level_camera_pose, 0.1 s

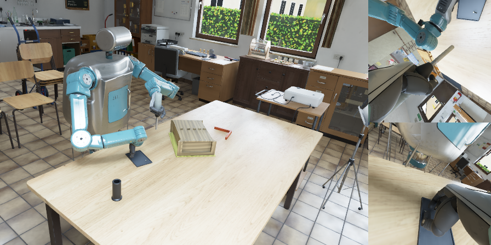R -222 832 1345, -10 99 -2, -21 0 98, 3, tips 18 34 107, 18 60 108, 6 44 74. L -39 537 1299, 81 27 -53, 59 -28 76, 0, tips 36 -63 103, 20 -34 72, 6 -35 71. Base. Camera 841, 4 40 91, 100 -10 0
R444708586490599498479500598003t500500500i500500500m500500500 L490634575581527447559472576000t500500500i500500500m500500500 B500500500

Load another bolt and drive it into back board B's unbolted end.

R444709586490599498479500598003 L490634575580528448559473576000t498497498i502490484m500492484
